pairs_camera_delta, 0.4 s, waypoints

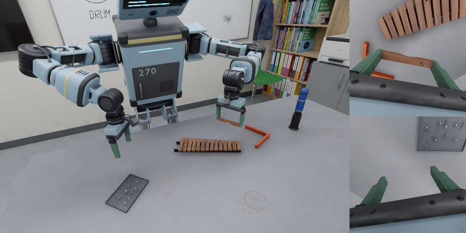R -212 123 759, 7 87 49, -20 49 -85, 94. L 260 19 881, 6 87 50, -75 -29 60, 104. Base. Camera 585, -7 -87 -49

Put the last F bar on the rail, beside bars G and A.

R: position x=+1 y=+0 z=+0 rotation rx=+0.3 ry=+0.2 rz=-0.4 | L: position x=+0 y=+0 z=+0 rotation rx=-0.3 ry=+0.6 rz=+0.2 grip=-10 | base forward=+0 left=-25 turn_left=+0.0
